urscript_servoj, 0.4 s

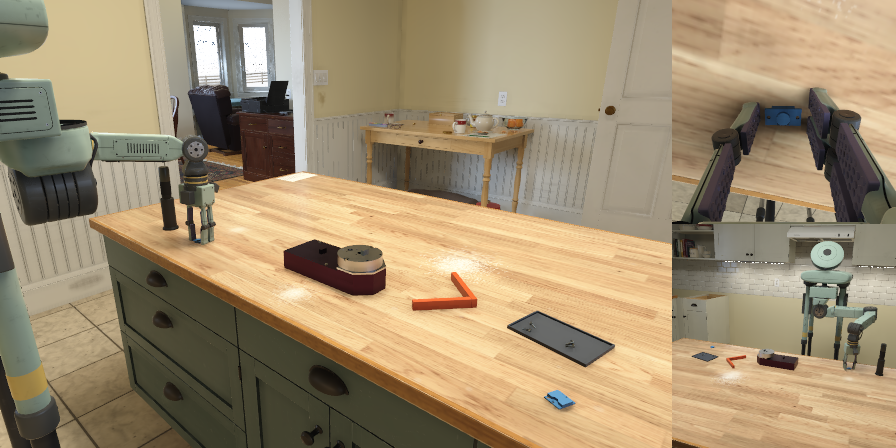R joints -85 94 95 105 86 87 -38, 629 261 779, -5 -1 -100, 31 -95 0, 42. Torso joints 619. Base. Camera 4 -860 1222, 69 65 -32, 68 -73 -1
servoj([-1.4839, 1.6402, 1.6573, 1.8408, 1.4962, 1.5108, -0.6624])
rq_move(166)
set_torso([0.619])
set_base([0.000, 0.000, 0.0000])

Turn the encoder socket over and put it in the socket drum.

rq_move(254)
